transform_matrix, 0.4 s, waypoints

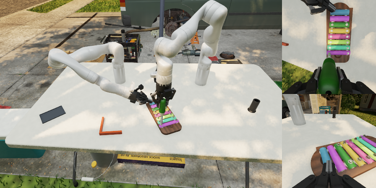R 352 -73 44, -7 89 -46, 100 8 0, 0. L 546 8 198, 0 0 -100, -41 91 0, 36. Camera 1209 -29 790, -78 -9 -62, -9 100 -3
right matrix: -0.035 0.997 -0.068 0.352 0.455 0.076 0.887 -0.073 0.890 0.000 -0.456 0.044; gripper: 0.000
left matrix: -0.912 -0.409 -0.004 0.546 -0.409 0.912 -0.002 0.008 0.004 0.000 -1.000 0.198; gripper: 0.036

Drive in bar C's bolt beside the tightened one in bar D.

right matrix: -0.032 0.997 -0.066 0.353 0.467 0.073 0.881 -0.074 0.884 -0.003 -0.468 0.038
left matrix: -0.912 -0.409 -0.003 0.548 -0.409 0.912 -0.002 0.008 0.004 -0.001 -1.000 0.194; gripper: 0.026
